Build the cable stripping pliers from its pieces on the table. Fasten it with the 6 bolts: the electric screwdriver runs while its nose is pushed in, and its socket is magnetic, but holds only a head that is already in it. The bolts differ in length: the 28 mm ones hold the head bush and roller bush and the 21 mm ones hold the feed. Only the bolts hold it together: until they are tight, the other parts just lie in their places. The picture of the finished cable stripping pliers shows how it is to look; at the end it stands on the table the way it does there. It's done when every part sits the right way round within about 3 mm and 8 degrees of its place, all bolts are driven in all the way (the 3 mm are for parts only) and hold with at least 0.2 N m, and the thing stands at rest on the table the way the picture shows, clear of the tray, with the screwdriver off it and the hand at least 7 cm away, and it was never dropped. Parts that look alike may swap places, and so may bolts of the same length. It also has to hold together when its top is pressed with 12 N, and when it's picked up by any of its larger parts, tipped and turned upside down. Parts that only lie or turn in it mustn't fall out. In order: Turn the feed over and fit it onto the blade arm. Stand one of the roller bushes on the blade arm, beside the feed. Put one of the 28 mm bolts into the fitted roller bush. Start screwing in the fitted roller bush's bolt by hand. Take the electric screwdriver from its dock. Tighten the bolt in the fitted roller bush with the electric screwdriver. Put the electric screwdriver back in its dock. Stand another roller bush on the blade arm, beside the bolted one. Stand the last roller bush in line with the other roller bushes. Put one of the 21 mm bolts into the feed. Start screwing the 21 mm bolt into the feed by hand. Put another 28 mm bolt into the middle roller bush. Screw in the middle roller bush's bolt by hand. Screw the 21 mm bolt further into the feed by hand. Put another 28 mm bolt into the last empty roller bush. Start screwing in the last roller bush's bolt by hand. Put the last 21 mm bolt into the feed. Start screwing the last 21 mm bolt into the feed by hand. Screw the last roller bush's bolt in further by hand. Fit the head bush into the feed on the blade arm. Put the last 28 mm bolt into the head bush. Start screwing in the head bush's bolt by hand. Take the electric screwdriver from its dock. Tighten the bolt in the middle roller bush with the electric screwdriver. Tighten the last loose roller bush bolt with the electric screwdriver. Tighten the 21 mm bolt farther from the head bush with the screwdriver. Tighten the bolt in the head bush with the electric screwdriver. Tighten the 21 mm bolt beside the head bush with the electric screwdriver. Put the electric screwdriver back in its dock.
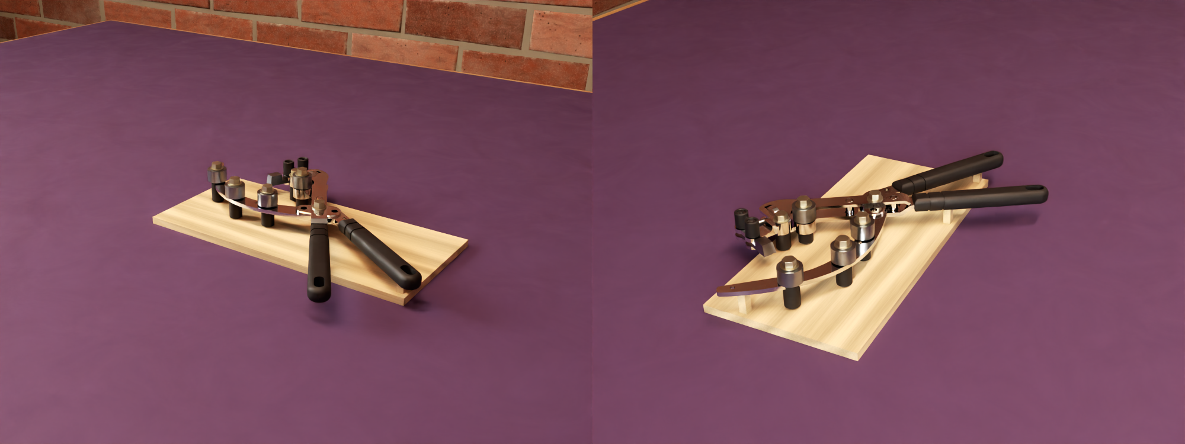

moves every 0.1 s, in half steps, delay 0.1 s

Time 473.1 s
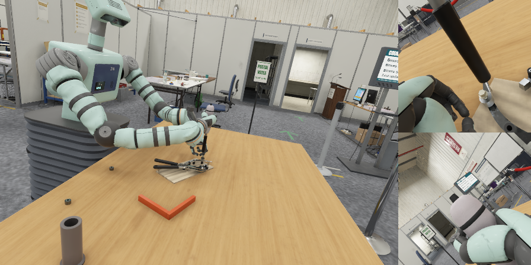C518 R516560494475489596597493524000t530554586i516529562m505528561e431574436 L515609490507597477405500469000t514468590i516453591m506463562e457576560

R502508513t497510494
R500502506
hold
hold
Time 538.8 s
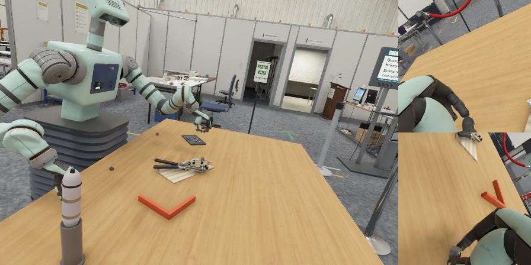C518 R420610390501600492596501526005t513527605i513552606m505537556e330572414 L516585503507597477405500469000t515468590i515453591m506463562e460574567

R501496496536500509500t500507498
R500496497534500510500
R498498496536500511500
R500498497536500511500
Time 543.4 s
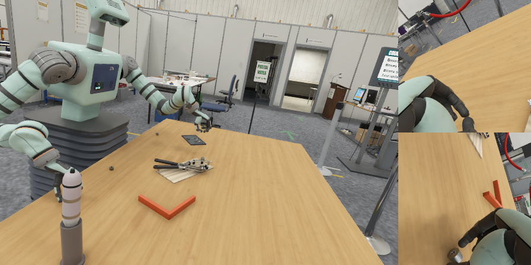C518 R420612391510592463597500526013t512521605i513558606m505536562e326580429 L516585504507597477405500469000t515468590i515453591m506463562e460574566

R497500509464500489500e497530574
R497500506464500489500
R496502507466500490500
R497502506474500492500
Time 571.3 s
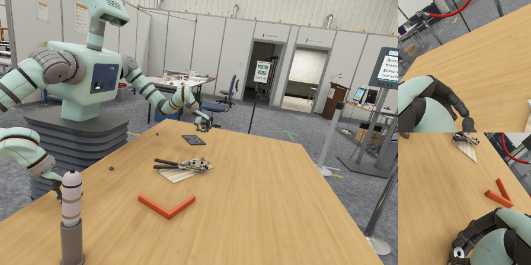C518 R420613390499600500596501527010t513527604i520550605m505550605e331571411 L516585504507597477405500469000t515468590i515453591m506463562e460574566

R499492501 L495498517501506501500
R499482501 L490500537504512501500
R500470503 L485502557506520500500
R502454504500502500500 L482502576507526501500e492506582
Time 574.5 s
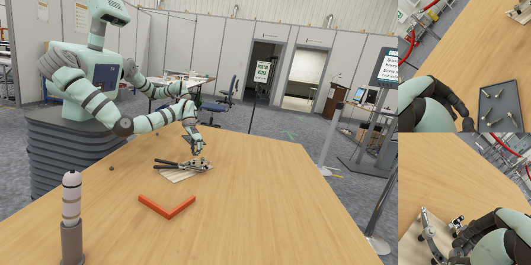C518 R508601479499600499555500416010t513527604i520549605m506550605e436572456 L499588568499600499411499546000t515468590i515453591m506463562e431567631

R500508500503502500500
R499502499
hold
hold
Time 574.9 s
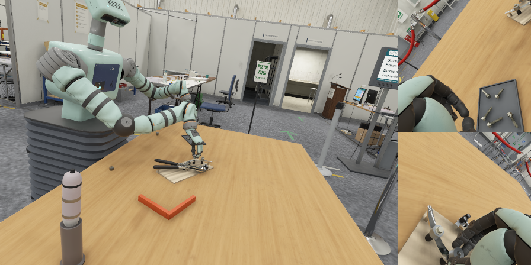C518 R509604480499600501553501415010t513527604i520549606m506550605e437572457 L499588568499600499411499546000t515468590i515453591m506463562e430567631

hold
hold
hold
hold
hold
R499496499
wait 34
R497500497m500498499
R496502496
R496506496
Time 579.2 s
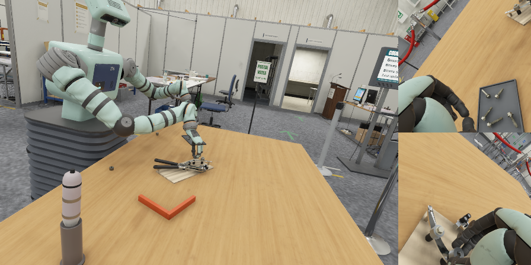C518 R509604480499600501553501415010t513527604i520549606m506550605e436572457 L499588568499600499411499546000t515468590i515453591m506463562e430567631

R496510496
R496508496
hold
hold
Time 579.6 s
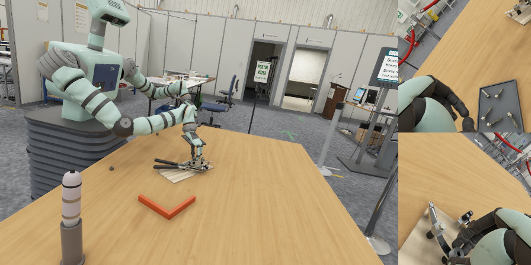C518 R509606479499600501553501415010t513527604i520549606m506550605e436573456 L499588568499600499411499546000t515468590i515453591m506463562e430567631

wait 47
R497498500
Rt501506498
hold
Ri499496498
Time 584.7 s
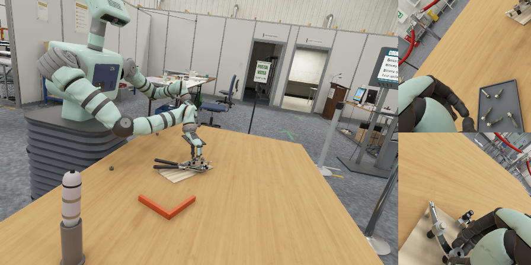C518 R509606479499600501553501415010t513527604i520549606m506550605e436573456 L499588568499600499411499546000t515468590i515453591m506463562e430567631

hold
Rt501506499
Ri499497499
hold
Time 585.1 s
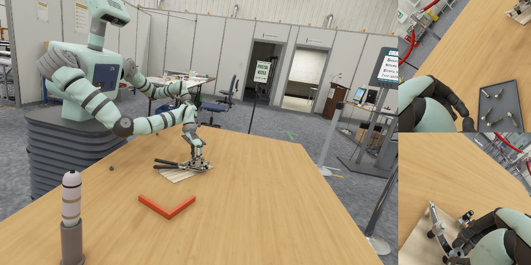C518 R509606479499600501553501415010t513527604i520549605m506550605e436573456 L499588568499600499411499546000t515468590i515453591m506463562e430567631

hold
hold
hold
hold
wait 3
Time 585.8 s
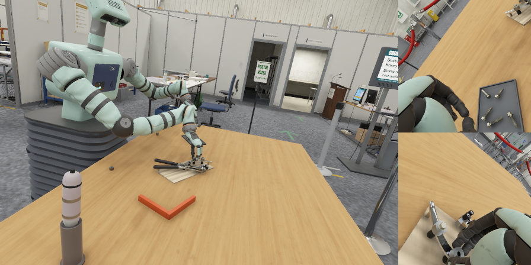C518 R509606479499600501553501415010t514527604i520549605m506550605e436573456 L499588568499600499411499546000t515468590i515453591m506463562e431567631

hold
hold
hold
hold
hold
Rt500506498
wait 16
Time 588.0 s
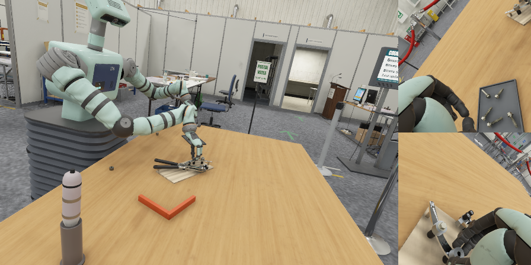C518 R509606479499600501553501415010t513527604i520549605m506550605e436573456 L499588568499600499411499546000t515468590i515453591m506463562e430567631

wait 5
Rt500504499i500498499m500499500
Rt500501500i500499500
Rt500499500i500501500m500501500
Rt500499500i500501500m500501500
Rt500498500i500502500m500502500
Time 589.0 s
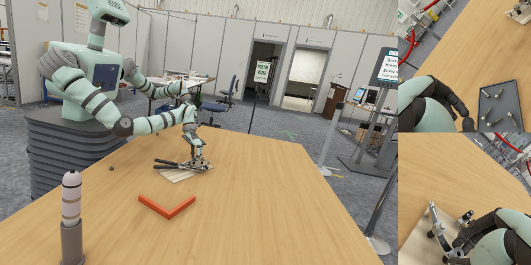C518 R509606479499600501553501415013t513526604i520551605m506552605e436573456 L499588568499600499411499546000t515468590i515453591m506463562e430567631

Rt500497500i500503500m500503500
Rt500495500i500506500m500506500
Rt500497500
Rt500498500i500504500
hold
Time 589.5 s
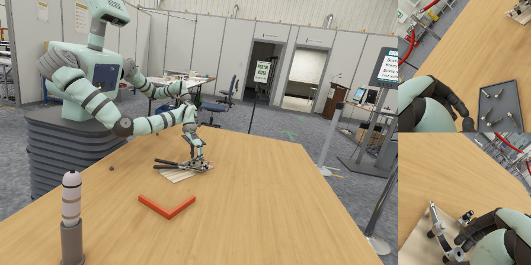C518 R509606479499600501553501415023t513522604i520557605m506558605e436573456 L499588568499600499411499546000t515468590i515453591m506463562e430567631

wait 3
R497492497
R497486497
R494476497e506494497
R493464496
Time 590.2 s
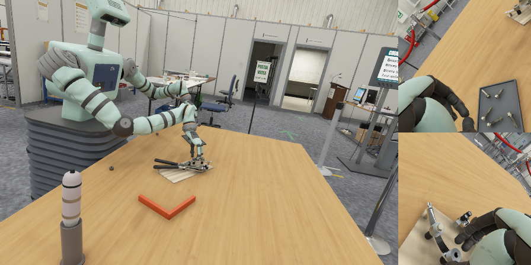C518 R509605479499600501553501415023t513522604i520557605m506558605e436573456 L499588568499600499411499546000t515468590i515453591m506463562e430567631

R487454491
R481450488
R484464491
R491478495
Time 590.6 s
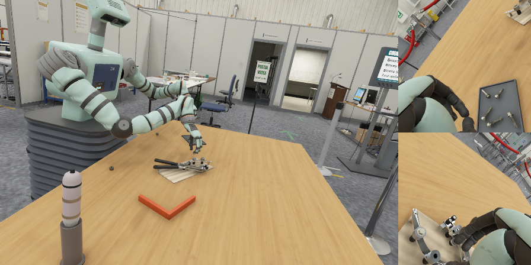C518 R506595477500600501553501416023t513522604i520557605m506558605e435574457 L499588568499600499411499546000t515468590i515453591m506463562e430567631

hold
R496496499
R496496499
hold
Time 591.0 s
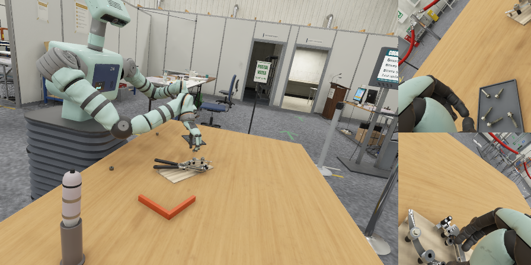C518 R506594477499600501553501415023t513522604i520557605m506558605e435574457 L499588568499600499411499546000t515468590i515453591m506463562e431567631

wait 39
Rt500497501i500504501m499498499
Rt500488502i498514502m499487490
Rt499477501i497524501m499482476
Rt500473498i495525498m500484466
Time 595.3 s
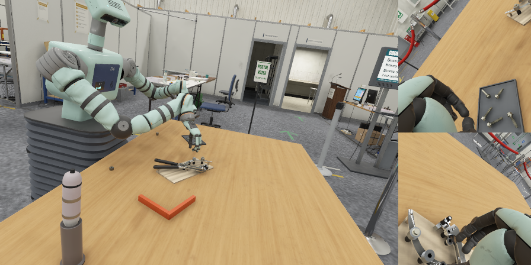C518 R506594477499600501553501415035t513511606i519571607m504545595e435574458 L499588568499600499411499546000t515468590i515453591m506463562e431567631

Rt500479497i495518497m501491472
Ri495509497m501497484
Rm500498493
Rt500498499m500499495
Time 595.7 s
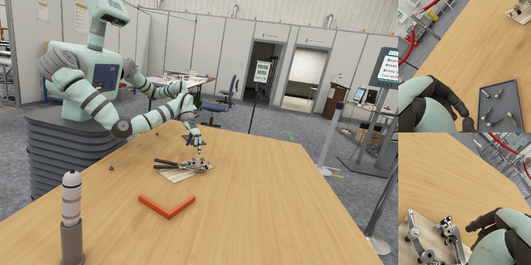C518 R506594477499600501553501415059t513491604i514588604m505537567e435574458 L499588568499600499411499546000t515468590i515453591m506463562e431567631

Ri500501500m500500496
hold
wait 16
Rt500507502i500498501
R496496499500498500500t500513502i500493502
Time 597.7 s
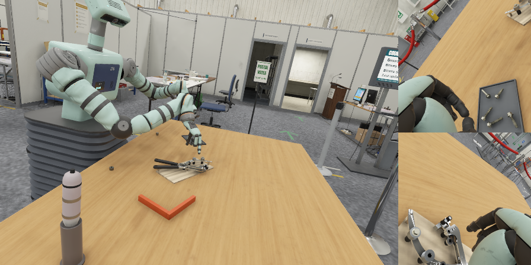C518 R506594477499600501553501415061t513490603i513589604m505537563e435574458 L499588568499600499411499546000t515468590i515453591m506463562e431567631

R494496497500496500500t500516501i500489501
R486496495500488500500t500512500i500489501
R478496491500480500500t500510500i500489500
R471496487500474500500t500511500i500489500e484512450
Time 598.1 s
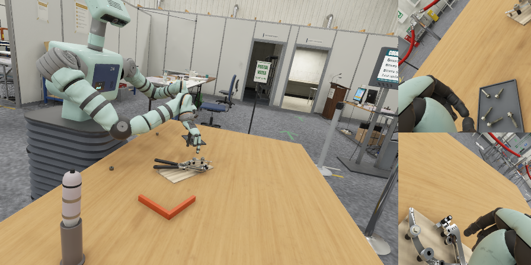C518 R504594477499600501557501418040t513505605i513578606m505537563e433576456 L499588568499600499411499546000t515468590i515453591m506463562e431567631

R467498486500468500500t500508500i500489500
R465498484501464501500i500489500
R465498484501464501500i500495500
R464498486500464500500t500502500i500494500
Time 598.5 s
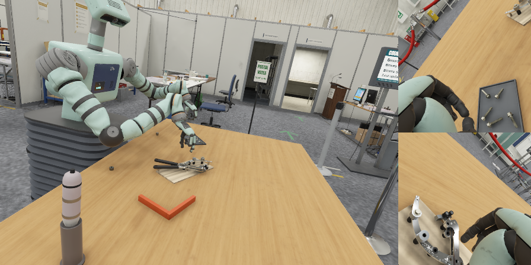C518 R497594473499600500577501437023t513514605i513564606m505537563e427579441 L499588568499600499411499546000t515468590i515453591m506463562e430567631

R463496484501464501500t500503500
R463496484501464501500t500504500
R464496483501464501500t500508499i500492498m500500499e474488434
R464496483501464501500t501517496i501483495m500500497
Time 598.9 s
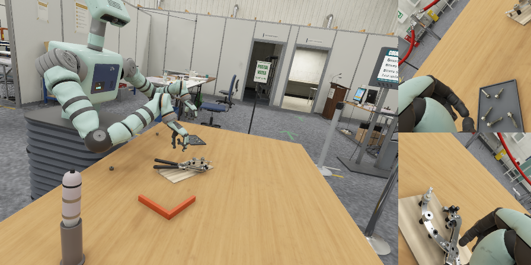C518 R490594470500600500592501460018t513518605i513560606m505537563e421579427 L499588568499600499411499546000t515468590i515453591m506463562e430567631

R464496480501464501500t500501500i500501500m500500501
R463496482500464500500t500496501m500500501
R463496484500464500500
R465496484501464501500
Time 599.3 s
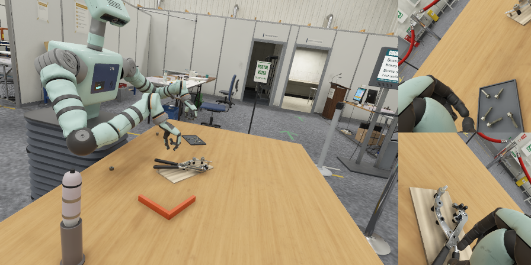C518 R483593467499600500599501484010t513523604i513555605m505536562e415577417 L499588568499600499411499546000t515468590i515453591m506463562e430567631

R465498484501464501500t500498500
R463498484501464501500
R464496486500464500500
R465496484500464500500
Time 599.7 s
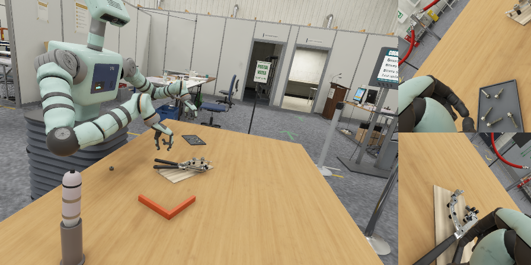C518 R474593463499600500599501516016t513519604i513559605m505537562e405573405 L499588568499600499411499546000t515468590i515453591m506463562e430567631

R465496484501464501500
R465494484501464501500
R465496484500464500500
R465498484500464500500
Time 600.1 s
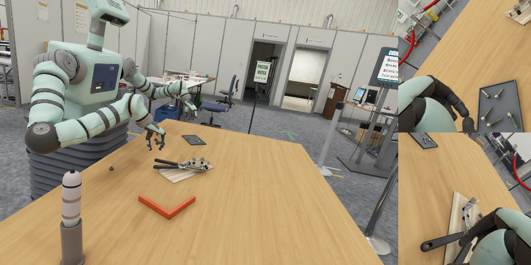C518 R467593460499600500591501542016t513519604i513559605m505537562e396568397 L499588568499600499411499546000t515468590i515453591m506463562e430567631

R465498484501466501500
R463498484501464501500
R465496484500464500500
R467498486499464501500
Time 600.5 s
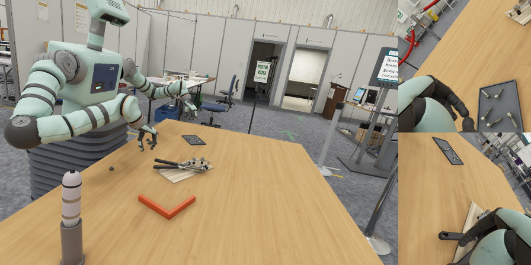C518 R460593457499600500575500566016t513519604i513559605m505537562e389563392 L499588568499600499411499546000t515468590i515453591m506463562e430567630

R467498486499464501500e478486488
R464496486501464501500
R464496486501464501500
R466496487500464500500
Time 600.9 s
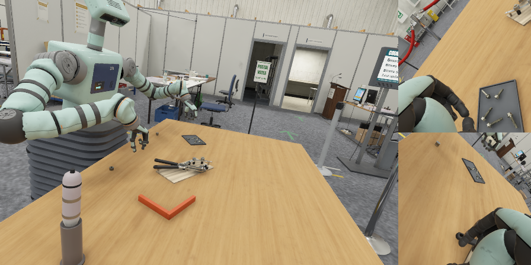C518 R452593454499600500554501584016t513519604i513559605m505537562e383559389 L499588568499600499411499546000t515468590i515453591m506463562e430567630

R467498486499464501500
R464500486499464501500
R464500486500464500500
R464510486500464500500
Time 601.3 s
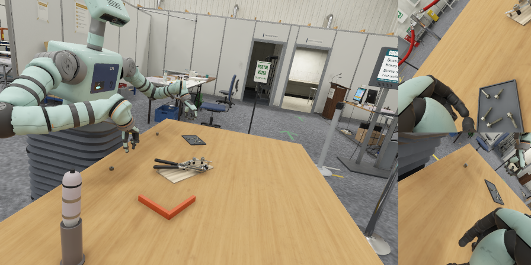C518 R446593451499600499532501595016t513519604i513559605m505537562e381556387 L499588568499600499411499546000t515468590i515453591m506463562e430567630

R466522487499466501500
R470526488499470501500e493512505
R474524490499474501500
R483514495500484500500
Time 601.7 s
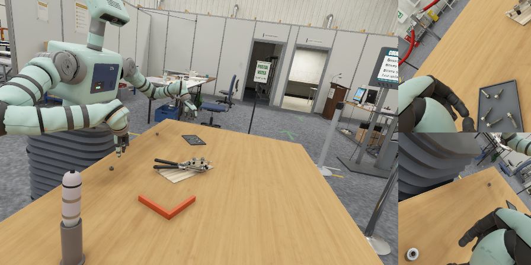C518 R438598448500600499504501600016t513519604i513559605m505537562e377557387 L499588568499600499411499546000t515468590i515453591m506463562e430567630

R491504497500494500500
hold
hold
hold
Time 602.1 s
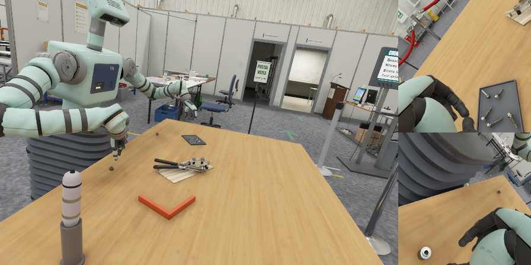C518 R437599448499600499500501600016t513519604i513559605m505537562e377557388 L499588568499600499411499546000t515468590i515453591m506463562e430567630

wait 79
R497498500
R497500500500500494500
R494502500499500486500
R489506500501500476500
R483510501502498469500
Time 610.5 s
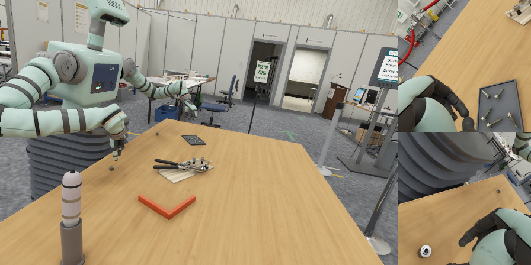C518 R436600448507600499500501600016t513519604i513559605m505537562e371558388 L499588568499600499411499546000t515468590i515453591m506463562e430567630

R482512499500500465500
R482514502501500463500e421538533
R482514502501500463500
R483514501499500463500
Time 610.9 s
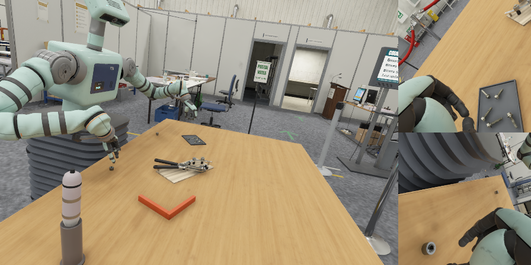C518 R433603448533594500499500600016t513519604i513559605m505537562e353566395 L499588568499600499411499546000t515468590i515453591m506463562e431567631

R485514502499500463500
R485514502500500465500
R484514499500500465500e425528572
R484516499500500467500
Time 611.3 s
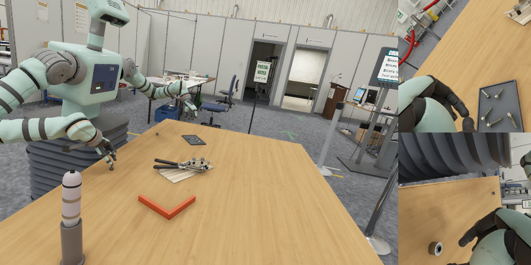C518 R431606448555583500499500600016t513519604i513559605m505537562e340571404 L499588568499600499411499546000t515468590i515453591m506463562e431567631

R489520500501500476500
R494520500499500486500
R497520500
R497516500
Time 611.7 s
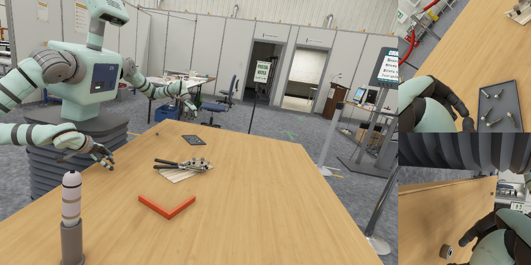C518 R429610448570571501499500600016t513519604i513559605m505537562e329575417 L499588568499600499411499546000t515468590i515453591m506463562e431567630

R500508500
hold
R497498500
R497498500
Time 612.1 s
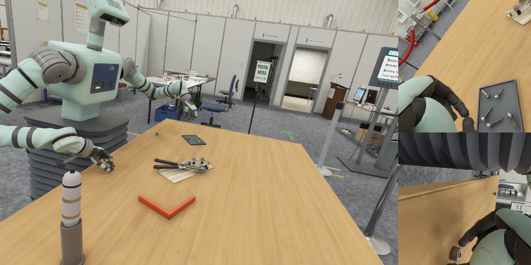C518 R430612448570571501499500600016t513519604i513559605m505537562e329575418 L499588568499600499411499546000t515468590i515453591m506463562e431567630

hold
hold
hold
Ri499501500
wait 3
Rt500502500i500498500
Rt500505500i500495500
hold
Rt500504500i500495500
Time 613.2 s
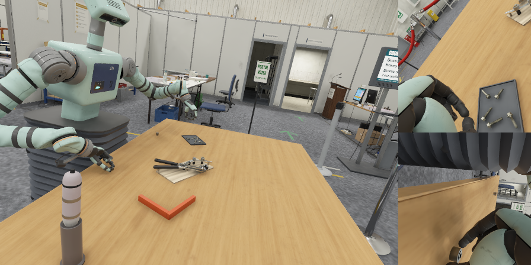C518 R429613448570571501499500600011t513523604i513556605m505537562e329575418 L499588568499600499411499546000t515468590i515453591m506463562e431567630

Rt500504500i500495500
Rt500504500i501495500
Rt500504500i501495500
Rt500501500i500499500
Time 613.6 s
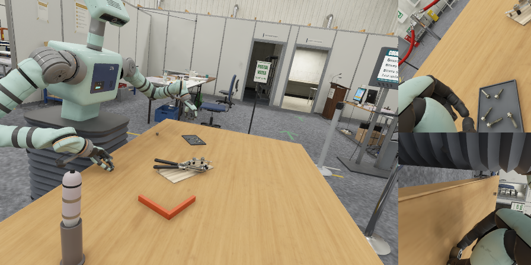C518 R429612448570571501499500600006t513526605i513552606m505537562e329575418 L499588568499600499411499546000t515468590i515453591m506463562e431567630

Rt500504499i500495498m500500499
Rt501505498i501494498m500500497
Rt500506498i501493498
Rm500500497
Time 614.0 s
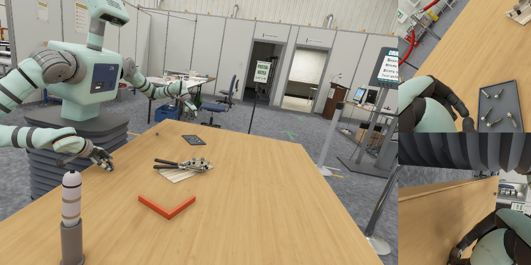C518 R429613448570571501499500600005t513526604i513551605m505537560e329575418 L499588568499600499411499546000t515468590i515453591m506463562e431567630

Rm500500497
Rt501506499
Rm500500497
hold
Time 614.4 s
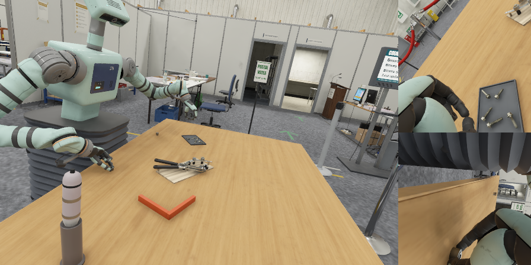C518 R429613448570571501499500600005t513526604i513551605m505537558e329575418 L499588568499600499411499546000t515468590i515453591m506463562e431567630

hold
hold
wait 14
R497496500i501495499
R497494500
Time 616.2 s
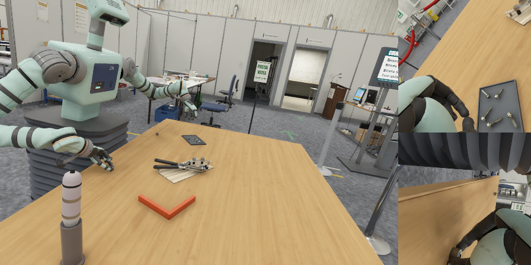C518 R429612448570571501499500600005t513526605i513551605m505537556e329575418 L499588568499600499411499546000t515468590i515453591m506463562e431567630

R500488500500500503500
R500482500499500507500
R500484500501500517500
R503490500501500528500
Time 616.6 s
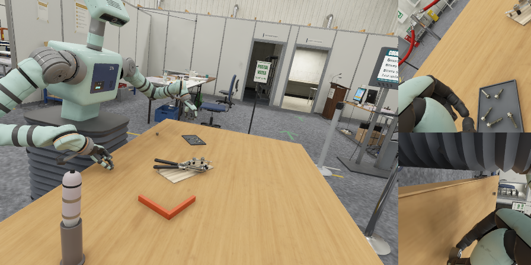C518 R429610448567575500499500600005t513527605i513551606m505537556e332574413 L499588568499600499411499546000t515468590i515453591m506463562e431567630

R506492500498500534500e560486441
R506494500499500537500
R506494500500500538500
R503494500499500537500
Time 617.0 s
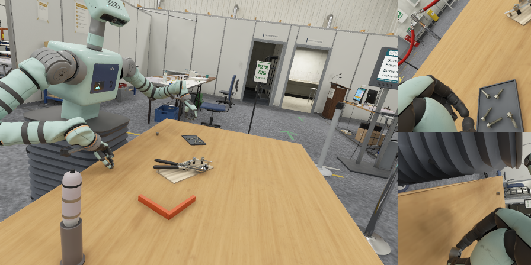C518 R430610448544590500499501600005t513527605i513551606m505537556e346569400 L499588568499600499411499546000t515468590i515453591m506463562e431567630

R503494500500500535500
R504494501501500537500
R506494503501500537500e573484475
R507496501500500535500 L499498501
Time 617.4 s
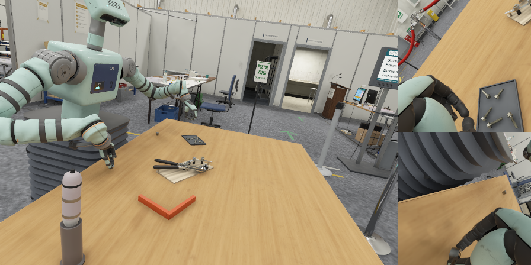C518 R431610448518598499499501600005t513527605i513551606m505537556e362564392 L499588568499600499411499546000t515468590i515453591m506463562e431567630

R506496500499500537500
R506496500499500537500t501506498
R504496501500500535500
R504496501501500537500
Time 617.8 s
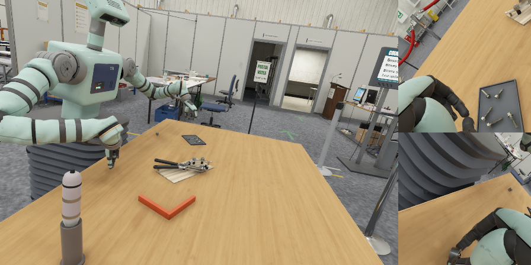C518 R431610448493600498499502600005t513527605i513551606m505537556e374562390 L499588568499600499411499546000t515468590i515453591m506463562e430567630

R504498501501500537500i500494498
R504498501500500535500
R504498501499500537500
R506500500499500537500
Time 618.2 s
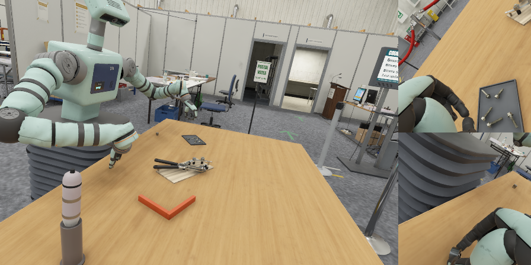C518 R432610448462592498499501600005t513527604i513551606m505537556e389560390 L499588568499600499411499546000t515468590i515453591m506463562e430567631

R503500500500500535500
R503500500500500535500
R503500500498500531500
R501504501498500528500
